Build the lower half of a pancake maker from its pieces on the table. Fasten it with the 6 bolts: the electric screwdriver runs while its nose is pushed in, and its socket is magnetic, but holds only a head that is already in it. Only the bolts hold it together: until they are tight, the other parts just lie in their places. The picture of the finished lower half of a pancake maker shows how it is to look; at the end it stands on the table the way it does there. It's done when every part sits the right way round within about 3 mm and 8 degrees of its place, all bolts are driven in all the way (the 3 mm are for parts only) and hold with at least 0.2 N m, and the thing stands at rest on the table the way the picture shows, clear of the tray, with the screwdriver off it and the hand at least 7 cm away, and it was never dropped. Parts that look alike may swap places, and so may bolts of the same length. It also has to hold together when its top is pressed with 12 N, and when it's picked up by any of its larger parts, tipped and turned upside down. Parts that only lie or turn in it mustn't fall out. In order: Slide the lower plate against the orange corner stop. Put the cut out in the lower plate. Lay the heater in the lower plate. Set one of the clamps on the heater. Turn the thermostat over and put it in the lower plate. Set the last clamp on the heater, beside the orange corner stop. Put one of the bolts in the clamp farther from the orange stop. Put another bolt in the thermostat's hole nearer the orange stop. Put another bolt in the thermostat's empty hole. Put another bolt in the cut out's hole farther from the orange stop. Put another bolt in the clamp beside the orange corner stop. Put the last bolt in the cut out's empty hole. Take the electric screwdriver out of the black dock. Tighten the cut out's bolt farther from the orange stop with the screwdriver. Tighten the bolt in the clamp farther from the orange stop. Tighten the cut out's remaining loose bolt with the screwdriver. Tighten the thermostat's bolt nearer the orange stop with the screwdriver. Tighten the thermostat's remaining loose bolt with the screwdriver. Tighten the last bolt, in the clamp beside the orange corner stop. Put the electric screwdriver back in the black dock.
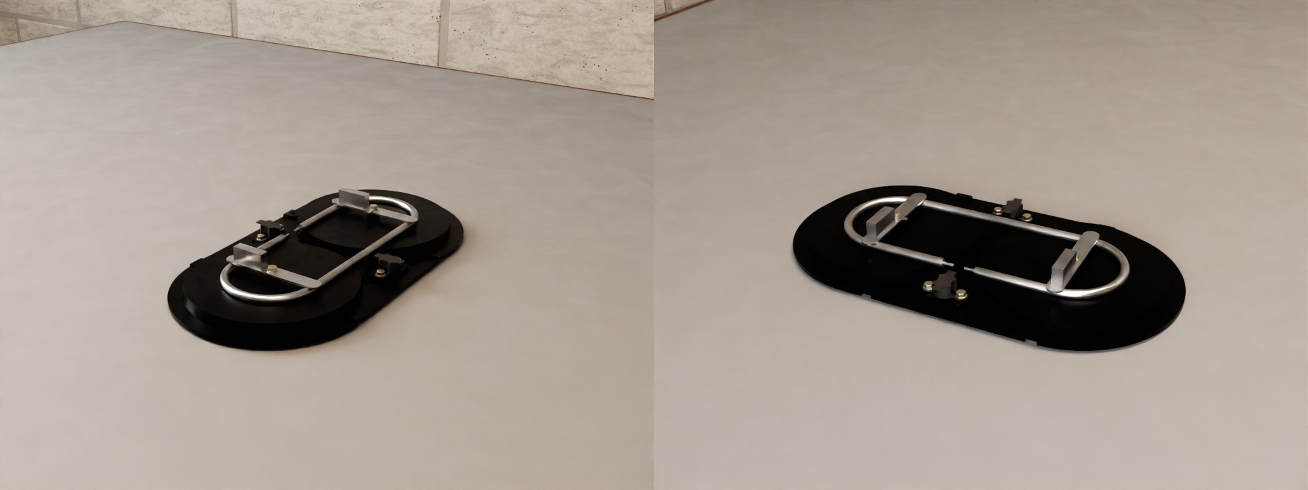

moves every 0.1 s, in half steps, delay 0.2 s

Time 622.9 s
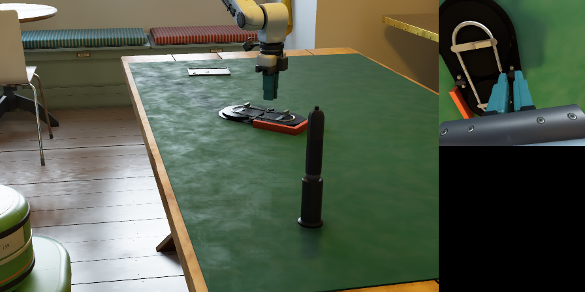C521 R536640716500600500553500584010e481544770

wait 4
R499498502500500500503
hold
hold
R501500498500500500497
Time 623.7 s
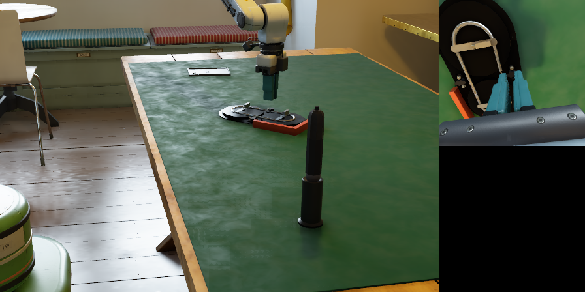C521 R536640716500600500553500584013e481544770

hold
hold
R500500500500500500509
hold
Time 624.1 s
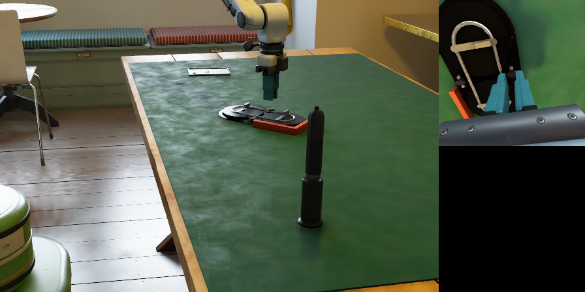C521 R536640716500600500554500584015e481544770

hold
R500498500500500500497
hold
hold
R497500501500500500509
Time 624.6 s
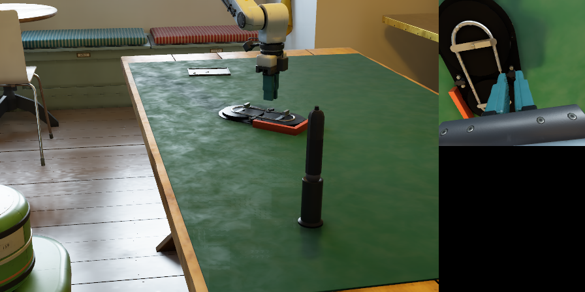C521 R536640716500600500554500584014e481544770

hold
hold
hold
hold
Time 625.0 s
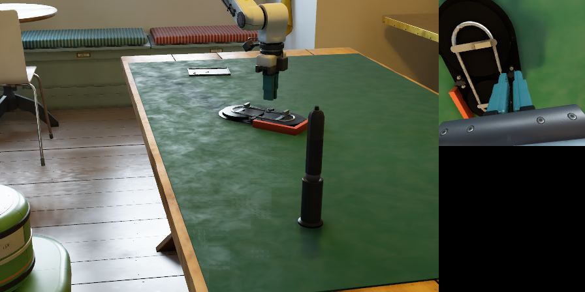C521 R536640716500600500554500584011e481544770

R500498500500500500497
hold
hold
R500500500500500500509
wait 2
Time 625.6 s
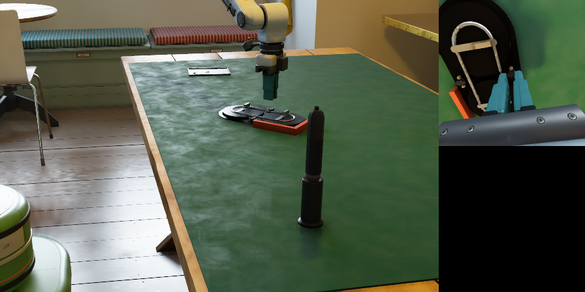C521 R536640716500600500554500584010e481544770

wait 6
R500500500500500500503
hold
hold
R500498500500500500497
hold
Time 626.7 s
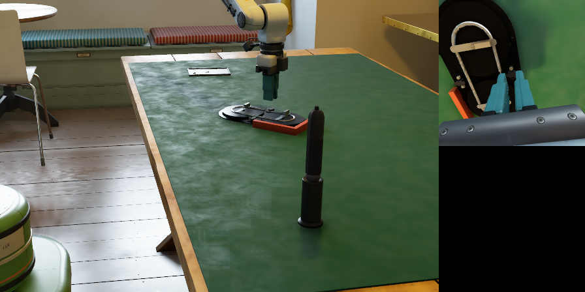C521 R536640716500600500554500584015e481544770

hold
R498500499500500500509
R498500499500500500509
hold
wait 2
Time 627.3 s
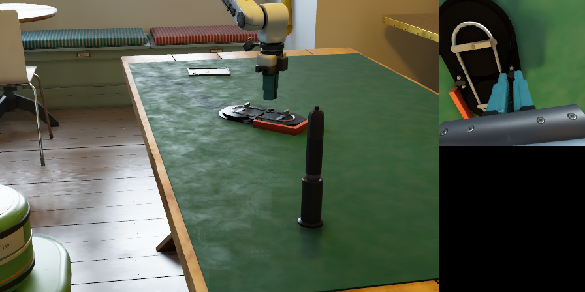C521 R536640716500600500553500584014e481544770

R500498500500500500497
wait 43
R501500503500500500509
R503496514500498500500
R507492533500494500500
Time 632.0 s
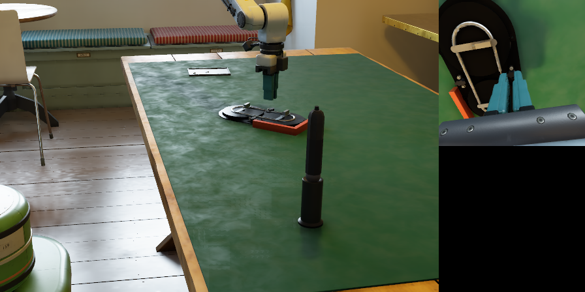C521 R536640716500600500554500584011e481544770

R511486556500490500500
R514482574500488500500
R519478589500486500500
R521476596500484500500
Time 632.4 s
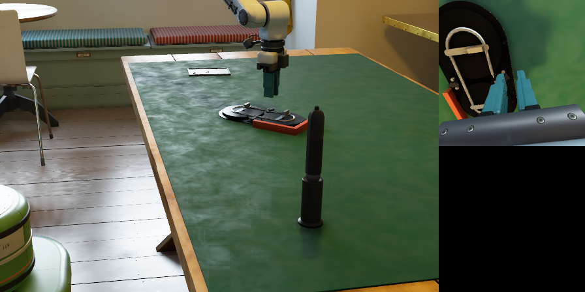C521 R537639722500600500550500586020e479542773

R519476600500484500500
R516476603502484501500
R515478605502484501500
R513480606500482500500
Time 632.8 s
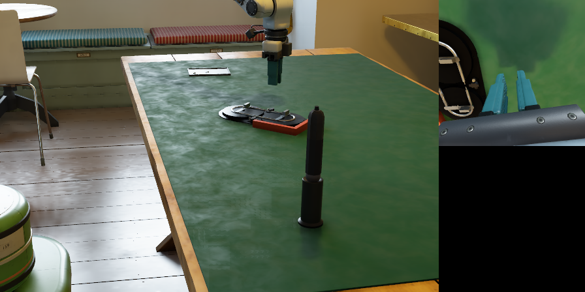C521 R541634744500600500539500592020e472538782

R505484607500482500500
R497486606500482500500e464510531
R486488602500482500500e451534537
R476492600500482500500e444542538
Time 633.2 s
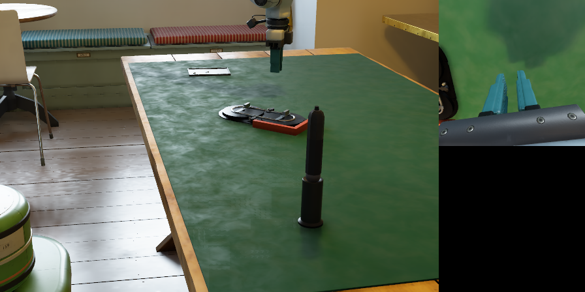C521 R543630764500600500529500596020e467537785

R467494601503480499500
R462504599502480501500e450522530
R460500598500480500500
R451504593500480500500
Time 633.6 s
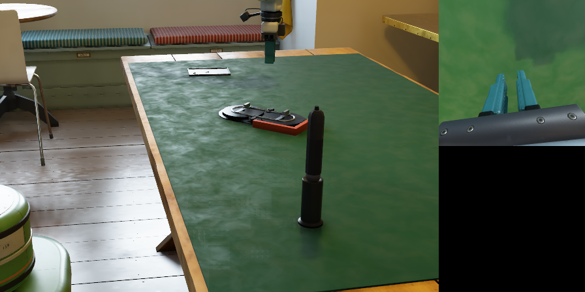C521 R537629787500600500514500599020e455543794

R445506586500482500500
R435512578500482500500e440510526
R428520571500482500500
R421524566502482501500
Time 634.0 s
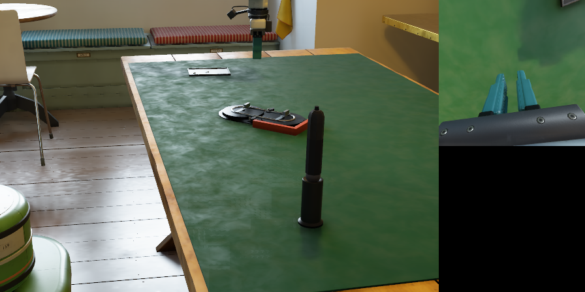C521 R527630806500600500500500600020e443545800

R419526565502484501500
R416524566500484500500
R417524564500484500500
R418524561500484500500
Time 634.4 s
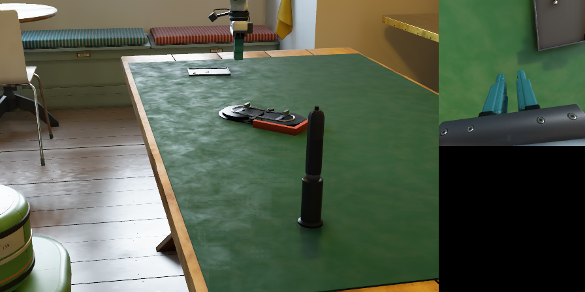C521 R513634818500600500489500599020e433547803

R427528555500484500500
R435532550500486500500
R451534539500490500500
R465530529500494500500
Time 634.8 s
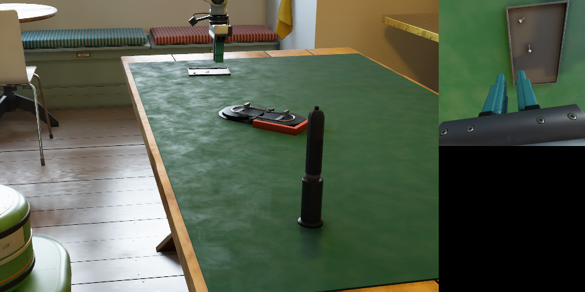C521 R496640831500600500478500597020e420549806

R483524515
R495516507
R500508500
hold
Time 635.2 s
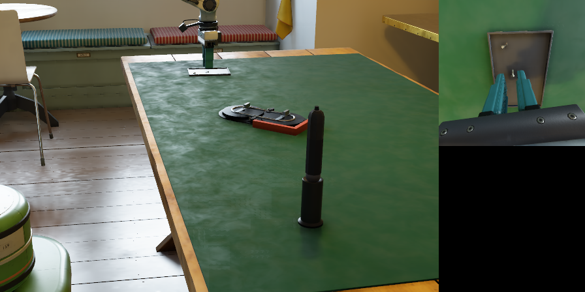C521 R488646837500600500473500596020e416553806

R500500500
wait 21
R500500500500500500497
R500502500500504500496
R501504498500508500509
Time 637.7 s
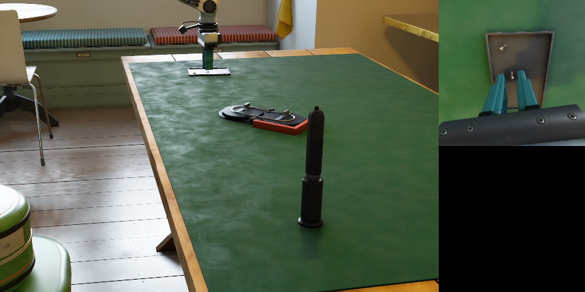C521 R488647838500600500473500596020e416553806

R501510496500510500509e516478502
R501514498500508500497e528458505
hold
R499500502
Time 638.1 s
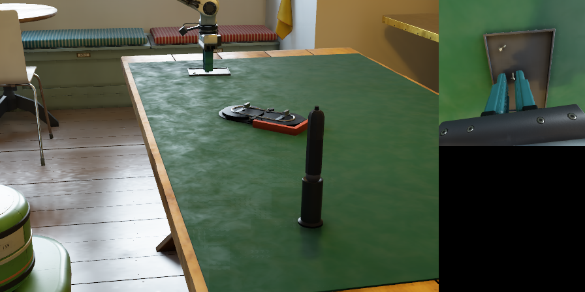C521 R488649837500600500479500598016e420549806

hold
hold
hold
hold
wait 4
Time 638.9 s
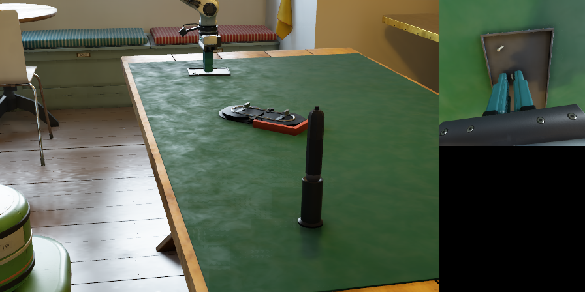C521 R488649838500600500479500598013e420548806

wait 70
R500502500502496501500
R500506500502488501500
R499508497500484500500
hold
R500500500
hold
